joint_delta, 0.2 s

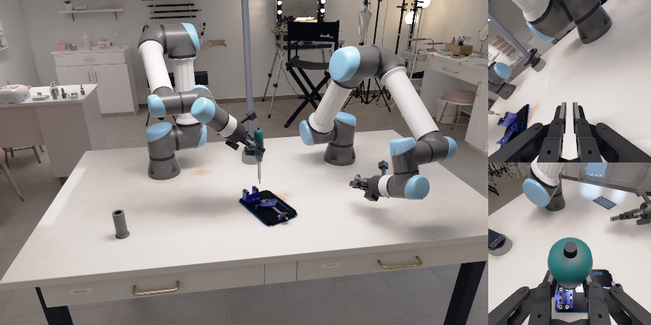R joints 12 -2 117 102 43 -108, 381 -31 239, -31 68 -66, 91 42 1, 35. L joints -12 34 93 61 82 -38, 462 335 89, -86 -31 -41, 0 80 -60, 10. Camera 1625 -211 785, -89 9 -44, 12 99 -3

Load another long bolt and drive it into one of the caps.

R484477528482508474490 L494450553580587384500
